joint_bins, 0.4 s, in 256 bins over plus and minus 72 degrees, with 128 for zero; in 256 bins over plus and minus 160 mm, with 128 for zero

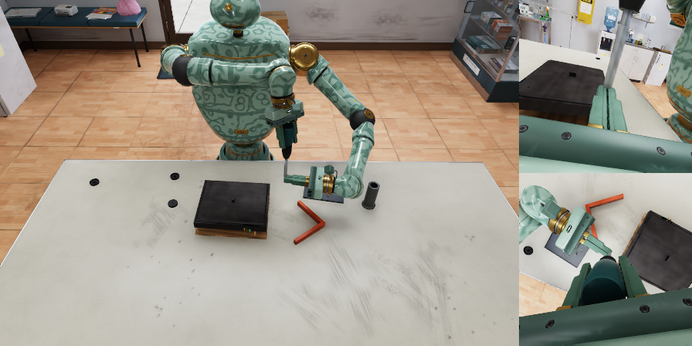R joints 121 -14 -90 66 129 -99 75, 493 171 287, 21 15 -97, 59 -81 0, 37. L joints 55 48 -59 75 -53 95 -132, 491 177 125, -17 -98 0, -98 17 0, 1. Torso joints 246. Base. Camera 1402 97 991, -74 -1 -68, -2 100 0

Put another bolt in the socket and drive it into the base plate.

128 128 128 128 128 128 128 0 128 128 128 127 128 129 127 34 128 128 128 128
